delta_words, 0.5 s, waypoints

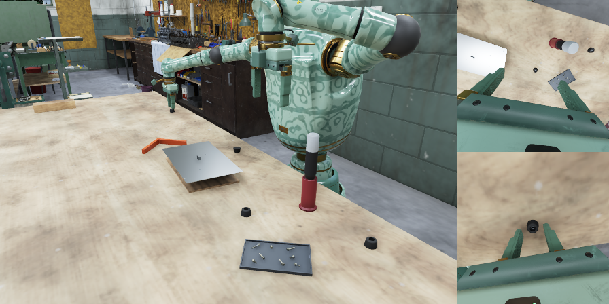R -324 453 1843, 0 100 0, -48 0 87, 42. L 101 192 853, 0 100 0, 48 0 -88, 110. Base. Camera 1251, -1 37 93, 100 2 0

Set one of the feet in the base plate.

R right 1 down 23 tipaway 0 L right 0
